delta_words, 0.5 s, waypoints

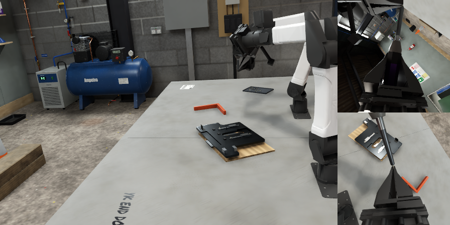R 281 312 1430, -53 67 -51, -83 -28 49, 2. L 259 216 1340, -52 15 84, -68 53 -51, 30. Camera 540, -3 32 95, 100 10 0

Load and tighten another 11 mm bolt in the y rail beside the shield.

R right 1 up 1 near 1 tipnear 1 close 2 L near 1 tipaway 0 close 10
